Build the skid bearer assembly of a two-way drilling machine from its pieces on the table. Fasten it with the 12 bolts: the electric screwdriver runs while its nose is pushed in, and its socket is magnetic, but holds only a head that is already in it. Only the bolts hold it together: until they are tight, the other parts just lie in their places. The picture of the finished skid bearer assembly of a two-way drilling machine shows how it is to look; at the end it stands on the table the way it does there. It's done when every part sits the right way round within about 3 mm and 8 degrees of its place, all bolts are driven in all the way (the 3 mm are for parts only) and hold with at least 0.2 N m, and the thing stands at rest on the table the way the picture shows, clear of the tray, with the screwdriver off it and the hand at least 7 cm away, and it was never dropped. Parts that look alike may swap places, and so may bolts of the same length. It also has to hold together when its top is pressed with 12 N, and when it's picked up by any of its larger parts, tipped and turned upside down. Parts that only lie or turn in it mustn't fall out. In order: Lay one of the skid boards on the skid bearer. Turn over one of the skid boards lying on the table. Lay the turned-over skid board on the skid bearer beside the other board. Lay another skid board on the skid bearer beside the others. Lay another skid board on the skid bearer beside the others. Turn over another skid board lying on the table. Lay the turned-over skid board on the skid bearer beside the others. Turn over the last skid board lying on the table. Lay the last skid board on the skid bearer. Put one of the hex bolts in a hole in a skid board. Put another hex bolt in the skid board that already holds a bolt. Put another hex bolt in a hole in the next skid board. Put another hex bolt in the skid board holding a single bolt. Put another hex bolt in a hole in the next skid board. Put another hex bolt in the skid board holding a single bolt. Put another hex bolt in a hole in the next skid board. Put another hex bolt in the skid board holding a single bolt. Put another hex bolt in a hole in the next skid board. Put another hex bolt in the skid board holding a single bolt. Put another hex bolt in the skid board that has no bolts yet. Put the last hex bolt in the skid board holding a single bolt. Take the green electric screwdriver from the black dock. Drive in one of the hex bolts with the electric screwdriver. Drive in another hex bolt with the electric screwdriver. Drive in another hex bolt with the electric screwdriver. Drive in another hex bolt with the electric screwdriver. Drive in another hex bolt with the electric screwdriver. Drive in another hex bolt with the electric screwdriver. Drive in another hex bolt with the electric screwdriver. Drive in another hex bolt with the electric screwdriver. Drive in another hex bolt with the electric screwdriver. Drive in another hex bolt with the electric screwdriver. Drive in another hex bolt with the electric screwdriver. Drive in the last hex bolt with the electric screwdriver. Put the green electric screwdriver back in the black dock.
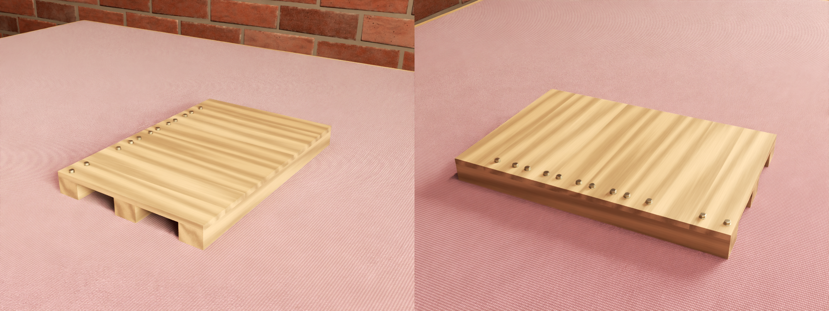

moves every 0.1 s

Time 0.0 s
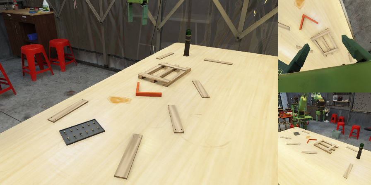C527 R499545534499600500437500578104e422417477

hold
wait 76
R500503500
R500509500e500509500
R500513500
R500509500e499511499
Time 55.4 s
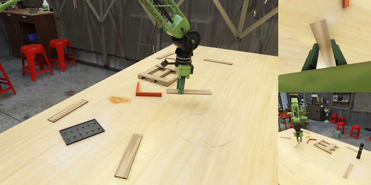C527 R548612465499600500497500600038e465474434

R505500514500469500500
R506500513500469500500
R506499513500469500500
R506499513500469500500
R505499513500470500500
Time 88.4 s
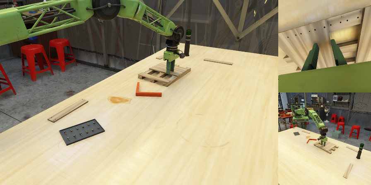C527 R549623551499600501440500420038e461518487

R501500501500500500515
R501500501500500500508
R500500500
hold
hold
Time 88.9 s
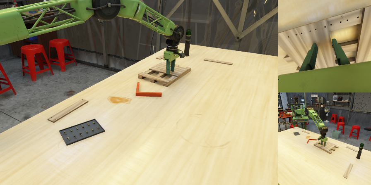C527 R549623551499600501440500420046e461518487

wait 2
R500500500
R500499500
R500497500
R500494500
R500490500
R500491500
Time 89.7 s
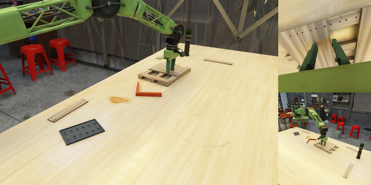C527 R549620551499600501440500420046e461516487

R500495500
hold
hold
hold
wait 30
R500498500500501500517
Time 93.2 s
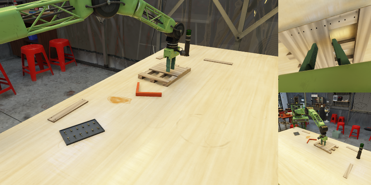C527 R549619551499600501440500420046e461516487

R500489499
R500480497500503500500
R499481496500513500500
R499490496499524500500
R499495496499530500500
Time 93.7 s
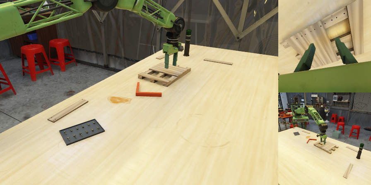C527 R549612549499600500422499437063e460510485

R499496495500531500500
R498495494500531500500
R499496494500530501500
R499495495500530500500
R499495495500531500500
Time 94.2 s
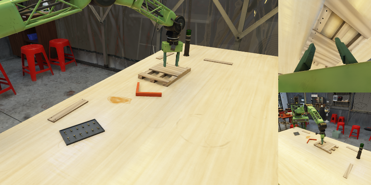C527 R549609546499600500401499490063e460505484

R498495495500531500500
R498496494500530500500
R498495494500530500500
R498495495500530500500
R499497495500530501500
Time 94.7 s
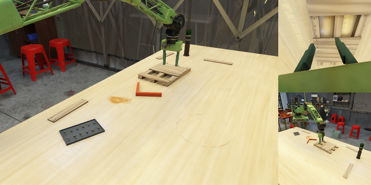C527 R548607542500600500411500545063e459500482

R499496495500531501500
R499496494500531500500
R498496494500528500500
R499497497500517500500
R500499499500506500500
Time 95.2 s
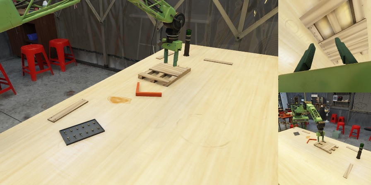C527 R547605540499600500439499579063e459496480

hold
hold
hold
B503503502
B511509505
B521516510
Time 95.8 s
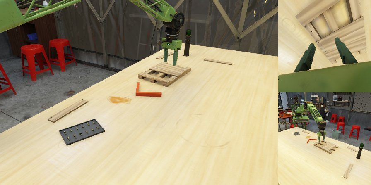C527 R547605545500600501438499579063e460496483

B530524515
B537530519
B544534521
B549536523
B552537525
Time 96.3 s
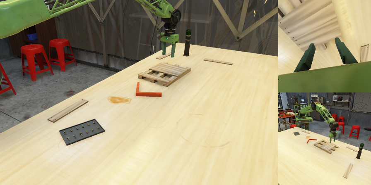C527 R549605587499600500432499574063e466496516

B554537526
B554536525
B552533524
B548529522
B542525519
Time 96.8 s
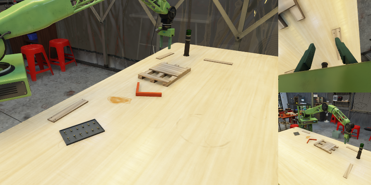C527 R550605634499600500426500567063e473496557

B534519515
B525513511
B515508507
hold
hold
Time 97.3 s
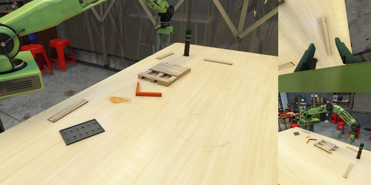C527 R550606649499600500424500565063e476496573

hold
hold
hold
hold
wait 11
R500502500
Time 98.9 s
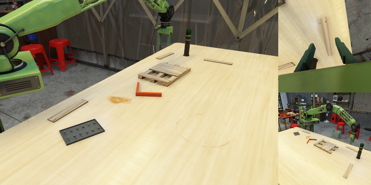C527 R550605649499600500424499565063e476496573

R499511501
R499521501
R499530502
R498532501
R498530501
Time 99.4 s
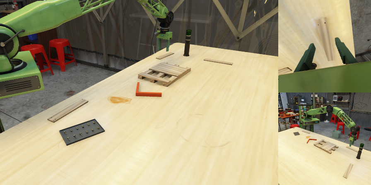C527 R549617649499600500424499565063e477503575

R499524501
R499520501
R499515500
R500507499
hold
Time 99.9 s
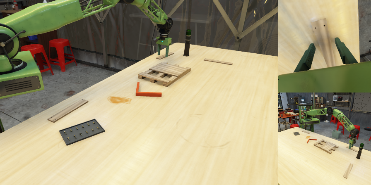C527 R549626649499600500424499565063e478509576

R500500500
hold
hold
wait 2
R500501500
R500504501
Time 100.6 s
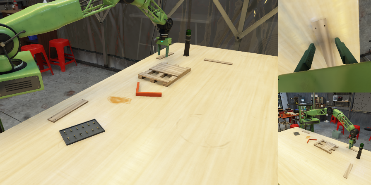C527 R549626649499600500424499565063e478509576

R499506501
R499506500
R500504500
R500504500
R500504500
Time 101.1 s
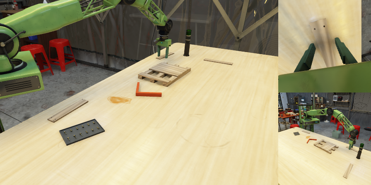C527 R549629650500600500424500565063e478511576

R500504500
R500500500
hold
hold
hold
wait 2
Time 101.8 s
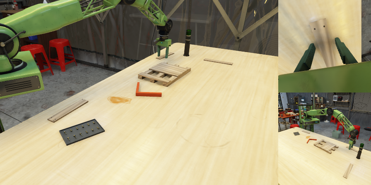C527 R549629650499600500424499565063e478511576

R500500500500500500460
R500500500500500500460
R500500500500500500460
R500500500500500500460
R500500500500500500490
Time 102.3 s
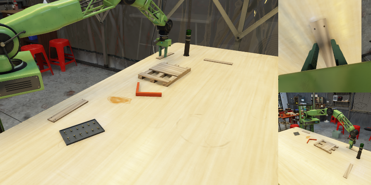C527 R549629650500600500424500565038e478511576

R500500500500500500490
R500500500500500500490
hold
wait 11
R499490499
R499477496
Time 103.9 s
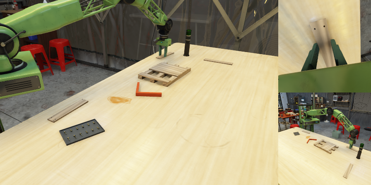C527 R548626649499600500424500565038e478509576

R499471483499493500500
R499474466499483501500
R498479454499478501500
R497482449499477501500
R496488448499477502500
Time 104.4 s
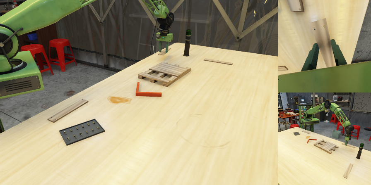C527 R547615629499600499407499536038e478487566

R497493447499476502500
R498497446500476502500
R497499447500477501500
R498499446500477501500
R498499446500476501500
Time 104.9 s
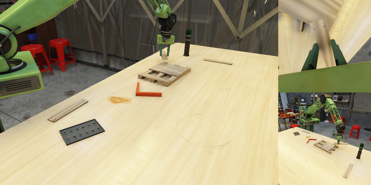C527 R546613601497600499400497493038e481470551

R498500446500477501500
R498500447500477500500
R498499447500477500500
R498500447501478500500
R498501447501478500500
